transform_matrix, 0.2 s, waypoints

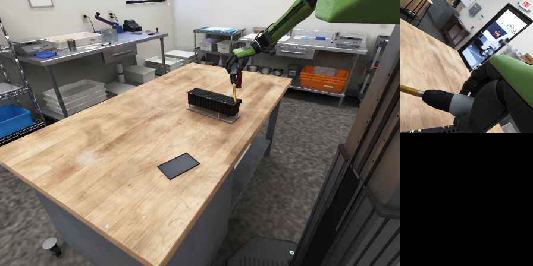R 297 -597 272, 40 -1 -92, 82 45 35, 27, tips 15 25 124, 23 68 125, 5 66 125, -11 43 56. Base. Camera 277 502 606, 14 -83 -54, -99 -16 0
matrix: -0.413 0.819 0.398 0.297 0.891 0.453 -0.007 -0.597 -0.186 0.351 -0.917 0.272; gripper: 0.027; thumb: 0.015 0.025 0.124; index: 0.023 0.068 0.125; middle: 0.005 0.066 0.125; ring: -0.011 0.043 0.056
base: 0.000 0.000 0.000

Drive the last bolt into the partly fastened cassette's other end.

matrix: -0.510 0.718 0.474 0.298 0.794 0.605 -0.062 -0.594 -0.331 0.345 -0.878 0.278; gripper: 0.013; thumb: 0.017 0.044 0.119; index: 0.022 0.058 0.123; middle: 0.006 0.058 0.123
